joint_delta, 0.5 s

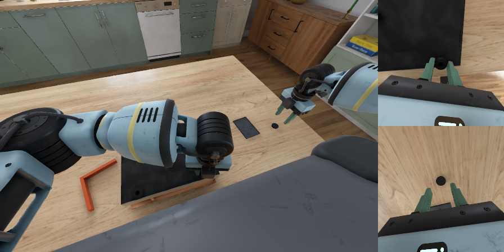R joints 92 81 -79 90 -94 77 -81, 437 -559 72, 0 0 -100, -100 0 0, 46. L joints 108 -7 -94 103 -99 89 90, 306 -115 115, 0 -1 -100, -34 -94 1, 31. Torso joints 410. Base. Head -18 53. Camera 182 -23 547, 57 -19 -80, -32 -95 0

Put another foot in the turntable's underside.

R500500500501500499501500 L497499495495497498496498 E501500
